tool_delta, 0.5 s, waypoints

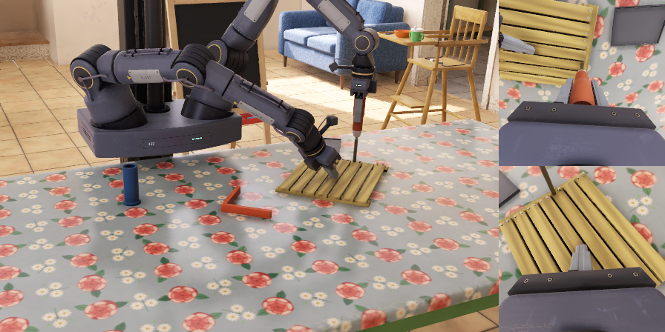R 254 655 1670, 51 76 41, 62 0 -78, 0. L 338 524 1810, 0 100 0, 31 0 95, 34. Base. Camera 1446, 1 36 93, 100 -2 0

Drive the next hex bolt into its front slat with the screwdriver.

R496499503501499500500 L498500489500500500466 B500500500
